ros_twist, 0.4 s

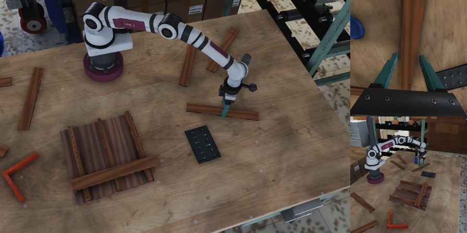R 363 418 32, 0 -1 -100, 91 -42 0, 54. Camera 1003 -117 1210, -47 24 -85, 32 94 8

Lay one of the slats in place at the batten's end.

twist: {linear: {x: 0.002, y: 0.002, z: -0.034}, angular: {x: 0.01, y: -0.01, z: 0.00}}
gripper: {position: 0.057}
